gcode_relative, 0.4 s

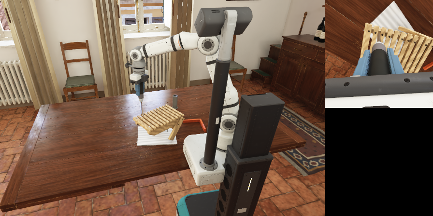R 320 434 329, 0 0 -100, 73 -68 0, 31. Base. Camera -795 508 874, 85 -15 -50, -18 -98 0

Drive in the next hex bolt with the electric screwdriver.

G91 G1 X1.4 Y-2.0 Z0.2 A0.0 B0.0 C-7.8 S0.5
